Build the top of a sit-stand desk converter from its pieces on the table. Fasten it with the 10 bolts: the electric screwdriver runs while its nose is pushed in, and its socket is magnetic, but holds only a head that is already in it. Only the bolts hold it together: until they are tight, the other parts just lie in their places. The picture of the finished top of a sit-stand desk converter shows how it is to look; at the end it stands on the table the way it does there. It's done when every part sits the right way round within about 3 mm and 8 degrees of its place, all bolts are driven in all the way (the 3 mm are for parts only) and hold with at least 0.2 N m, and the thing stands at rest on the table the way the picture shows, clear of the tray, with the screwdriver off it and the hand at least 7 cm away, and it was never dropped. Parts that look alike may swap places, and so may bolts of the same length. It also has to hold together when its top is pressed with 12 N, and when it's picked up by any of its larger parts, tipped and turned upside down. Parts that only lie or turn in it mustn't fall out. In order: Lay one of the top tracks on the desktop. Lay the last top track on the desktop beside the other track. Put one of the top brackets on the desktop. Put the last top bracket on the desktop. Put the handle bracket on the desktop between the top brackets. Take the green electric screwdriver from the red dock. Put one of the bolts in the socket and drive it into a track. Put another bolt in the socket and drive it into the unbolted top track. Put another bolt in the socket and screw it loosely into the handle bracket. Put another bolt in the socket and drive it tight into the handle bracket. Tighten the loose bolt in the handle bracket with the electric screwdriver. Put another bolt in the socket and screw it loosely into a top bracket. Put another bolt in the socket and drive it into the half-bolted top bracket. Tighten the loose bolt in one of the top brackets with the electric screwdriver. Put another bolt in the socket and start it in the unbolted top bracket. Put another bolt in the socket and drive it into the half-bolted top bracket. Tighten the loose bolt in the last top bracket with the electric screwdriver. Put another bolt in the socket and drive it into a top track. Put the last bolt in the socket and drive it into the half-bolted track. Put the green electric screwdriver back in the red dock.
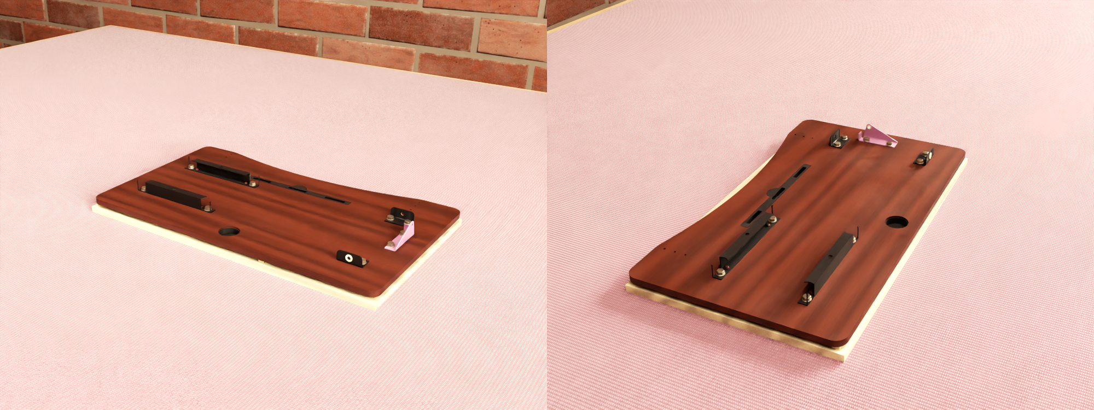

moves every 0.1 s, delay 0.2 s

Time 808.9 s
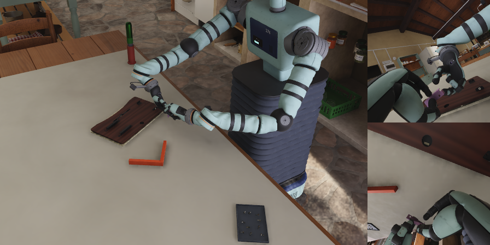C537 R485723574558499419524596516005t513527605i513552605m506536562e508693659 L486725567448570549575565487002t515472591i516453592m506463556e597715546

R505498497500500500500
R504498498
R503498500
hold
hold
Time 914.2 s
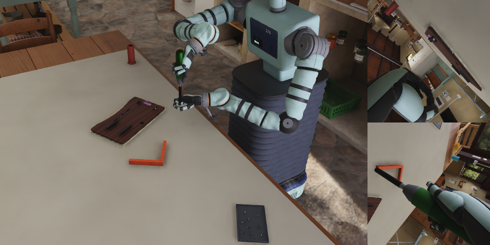C537 R488674568413548505505518402000t554581566i518536578m505524562e501668653 L493721573424507436565505424000t515467590i516457591m506463559e607724554

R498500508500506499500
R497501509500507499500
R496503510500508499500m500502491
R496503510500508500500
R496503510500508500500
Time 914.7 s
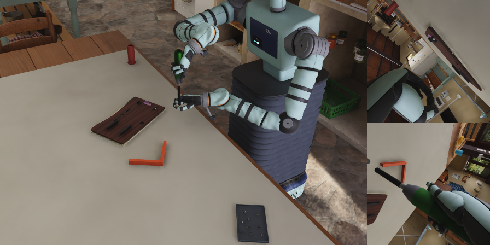C537 R487675571414549513497519402000t554581566i518536578m505524562e502669653 L493721573424507436565505424000t515467590i516457591m506463559e607724554

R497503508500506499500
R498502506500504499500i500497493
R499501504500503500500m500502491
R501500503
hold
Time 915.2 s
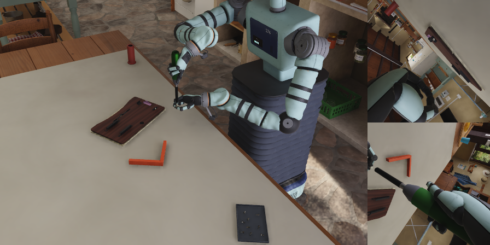C537 R484678576416549523485520403000t554581566i518536577m505524562e502672654 L493721573424507436565505424000t514467590i516457591m506463559e607724554

R501498501
Ri500497493
hold
Rm500502491
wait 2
Ri500497493
Rm499502490
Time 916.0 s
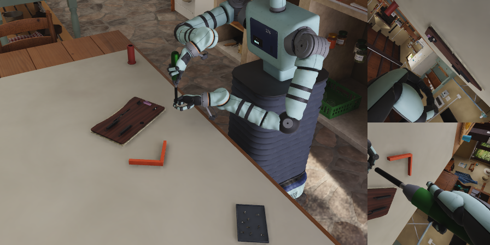C537 R484678576416549524483520403000t554581566i518535577m505523561e502672654 L493721573424507436565505424000t515467590i516457591m506463559e607724554

hold
hold
Ri500497493
hold
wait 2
Ri500497493
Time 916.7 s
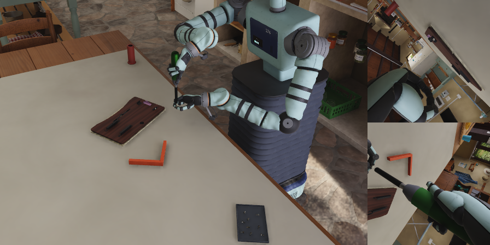C537 R484678576416549524483520403000t554581566i518535577m504523561e502672654 L493721573424507436565505424000t515467590i516457591m506463559e607724554

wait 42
R501500501
R501502500
R501503500
R501503500
R501502501
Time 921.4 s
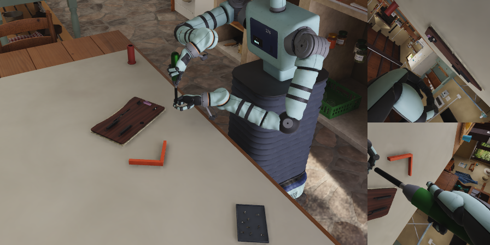C537 R484679576416549524483520403000t554581566i518534576m504523561e502673654 L493721573424507436565505424000t515467590i516457591m506463559e607724554

R501501501
R501500501
R501500501
hold
hold
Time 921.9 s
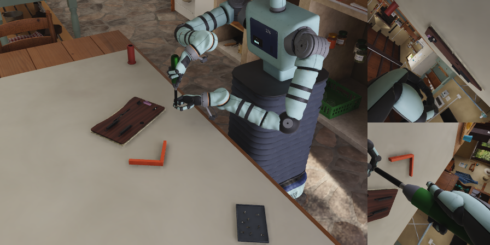C537 R484682575416549524483520403000t554581566i518534576m504523561e503674654 L493721573424507436565505424000t515467590i516457591m506463559e607724554

R502498502
R502499502
hold
hold
R502498501500501499500
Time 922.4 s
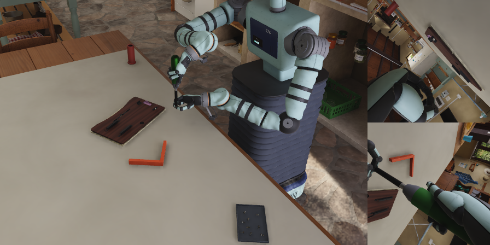C537 R484682576416549524483520403000t554581566i518534576m504523561e502674654 L493721573424507436565505424000t515467590i516457591m506463559e607724554

R502498502500502499500
R502498502500503500500
R502498502500505500500i500497493
R502498503500507500500
R502498503500508500500
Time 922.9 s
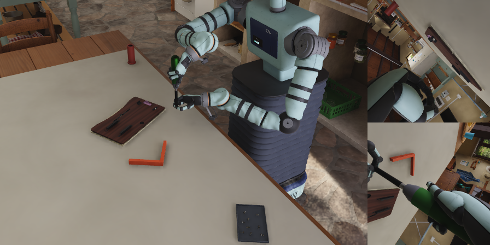C537 R484683576417549528480520404000t554581566i518534576m504523561e503674653 L493721573424507436565505424000t515467590i516457591m506463559e607724554

R502498503500509500500
R502498503499509500500
R502499503499508499500
R502498503500507499500i500497492 L501498501
R502498502500507500500
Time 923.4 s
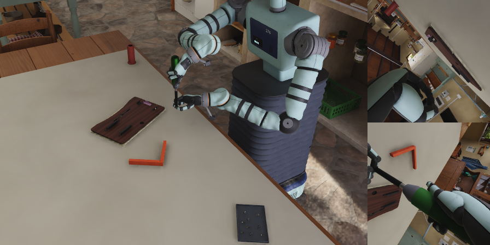C537 R485683577422549540465520408000t554581566i518534576m504523561e507676649 L493721573424507436565505424000t515467590i516456591m506463560e607724554

R502498502500507500500
R502498502500505500500
R502498502500504500500
hold
R501498502
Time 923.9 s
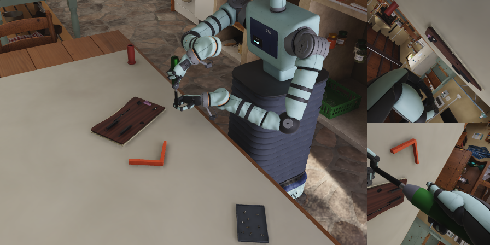C537 R485683578428549549454520413000t554581566i517534576m504522560e510678644 L493721573424507436565505424000t515467590i516456591m506463560e607724554

hold
hold
hold
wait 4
R501497502499500500500
R502496502
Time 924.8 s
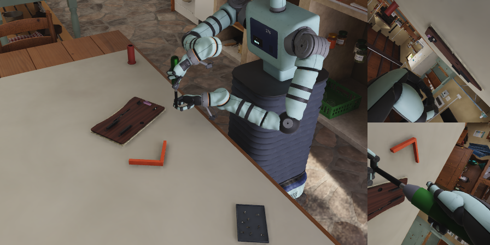C537 R485683579428549550453520414000t554581566i517534576m504522560e511678644 L493721573424507436565505424000t515467590i516456591m506463559e607724554

R502494502
R502493502499501500500
R501492502
R501492501
R501491501
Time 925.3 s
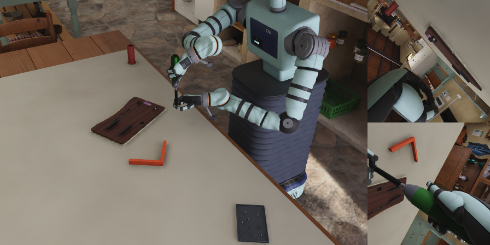C537 R485682579429549550453519414000t554581566i517534576m504522560e511678644 L493721573424507436565505424000t515467590i516456591m506463560e607724554

R501492502
R502493502
hold
R501496501
hold
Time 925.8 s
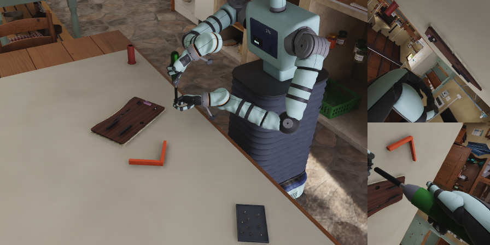C537 R485679579429549550452519414000t554581566i517534576m504522560e511677643 L493721573424507436565505424000t515467590i516456591m506463560e607724554

hold
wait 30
Lt500499500
hold
hold
hold
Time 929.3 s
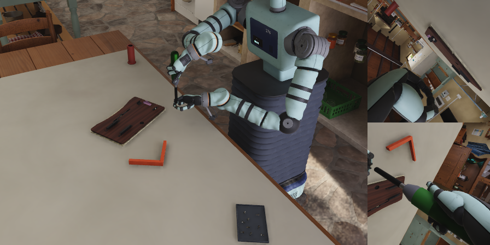C537 R485678579429549550452519414000t554581566i517534576m504522560e511677643 L493721573424507436565505424000t515467590i516456591m506463560e607724554

hold
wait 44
R502498502499501499500
R502500502499503499500
R502502502500506500500
R502502503500507500500
